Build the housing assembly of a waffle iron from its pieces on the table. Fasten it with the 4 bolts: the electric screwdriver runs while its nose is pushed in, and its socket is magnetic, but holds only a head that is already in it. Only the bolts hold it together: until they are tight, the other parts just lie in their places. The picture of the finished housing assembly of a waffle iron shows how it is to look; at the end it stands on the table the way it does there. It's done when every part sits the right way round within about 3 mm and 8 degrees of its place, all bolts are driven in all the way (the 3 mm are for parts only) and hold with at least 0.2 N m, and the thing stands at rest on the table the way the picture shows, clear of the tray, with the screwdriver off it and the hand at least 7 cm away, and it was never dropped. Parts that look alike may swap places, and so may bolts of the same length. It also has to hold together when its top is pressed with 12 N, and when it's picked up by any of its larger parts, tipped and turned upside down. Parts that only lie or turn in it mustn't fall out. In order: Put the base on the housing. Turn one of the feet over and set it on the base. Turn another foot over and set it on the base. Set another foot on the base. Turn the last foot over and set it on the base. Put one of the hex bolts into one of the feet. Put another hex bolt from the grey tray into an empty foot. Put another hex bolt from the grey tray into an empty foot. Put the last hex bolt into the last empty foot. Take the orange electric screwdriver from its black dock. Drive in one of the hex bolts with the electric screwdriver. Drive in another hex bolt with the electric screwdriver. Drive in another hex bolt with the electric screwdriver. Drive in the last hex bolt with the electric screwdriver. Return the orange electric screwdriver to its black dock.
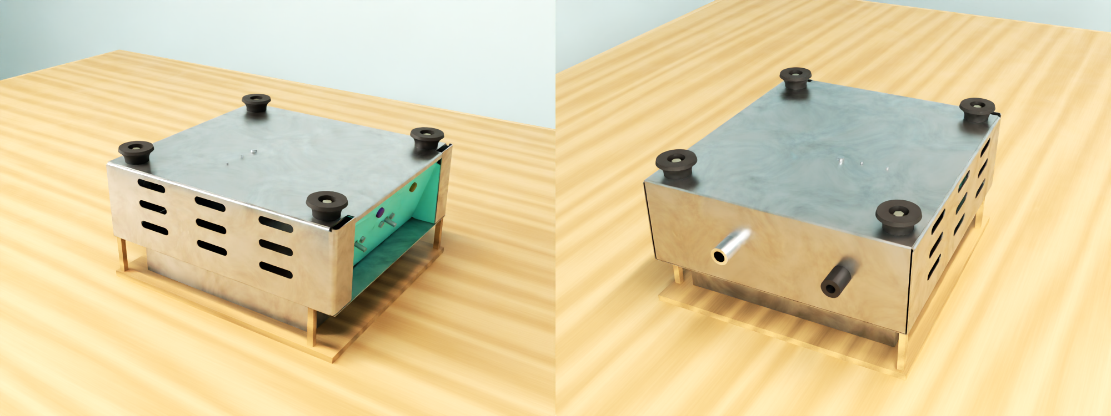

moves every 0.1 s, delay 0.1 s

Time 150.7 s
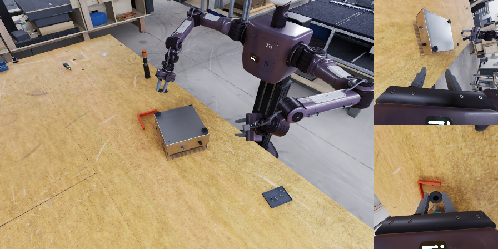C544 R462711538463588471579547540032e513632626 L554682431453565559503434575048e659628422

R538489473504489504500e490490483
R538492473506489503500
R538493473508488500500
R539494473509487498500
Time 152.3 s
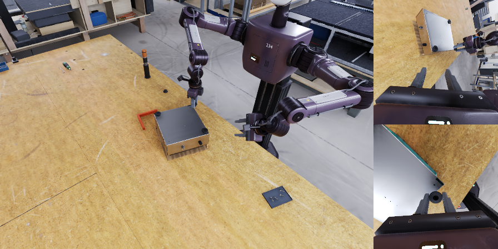C544 R510711505500600500536500593032e503614573 L554682430453565559503434575048e659628422

hold
hold
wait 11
R499500502
R497501503
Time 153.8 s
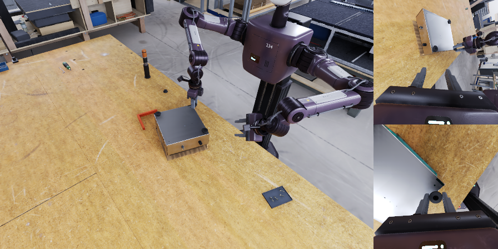C544 R510712505500600500537500593032e503615573 L554682430453565559503434575048e659628422

R495503504
R492503504
R491504504
R491504505
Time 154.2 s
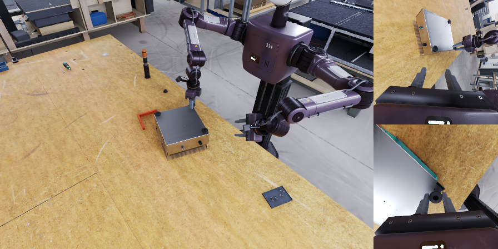C544 R507713506500600500537500593032e503616575 L554682430453565559503434575048e659628422

R494504504
R497503502
R499503501
R500502501500500500515
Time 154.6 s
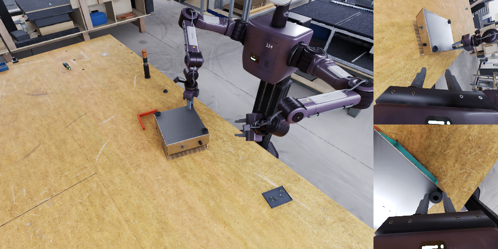C544 R505715507500600500537500593032e502617575 L554682430453565559503434575048e659628422

hold
hold
hold
hold
